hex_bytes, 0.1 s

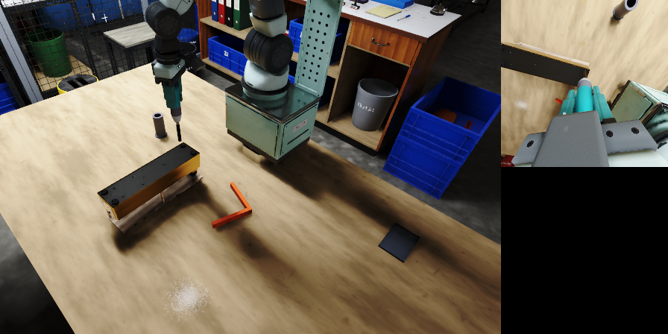R -199 504 807, 0 100 0, 23 0 97, 32. Camera 790, 3 68 73, 100 -4 0

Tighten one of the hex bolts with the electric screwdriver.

7DD80A818800800800FC0
